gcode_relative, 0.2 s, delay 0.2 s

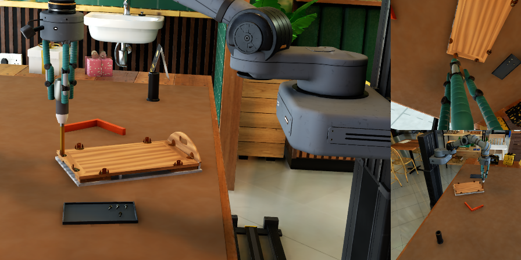R 653 -224 176, 1 -3 -100, -100 8 -1, 37. Base. Camera 337 1227 528, -1 -96 -28, -100 -1 6

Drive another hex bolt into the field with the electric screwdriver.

G91 G1 X0.0 Y0.0 Z0.0 A0.0 B0.0 C0.0 S19.7
